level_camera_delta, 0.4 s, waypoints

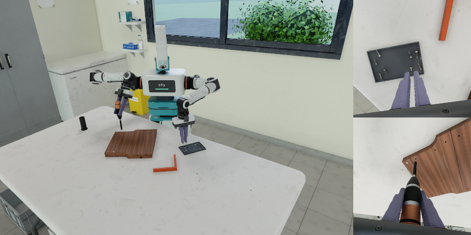R -424 691 1529, -33 84 -43, 79 0 -62, 36. L 10 824 1360, -1 100 1, -94 0 -34, 10. Base. Camera 875, -2 44 90, 100 4 0

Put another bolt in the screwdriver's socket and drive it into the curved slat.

R501508502500500500464 L501530496500500500500 B500500500
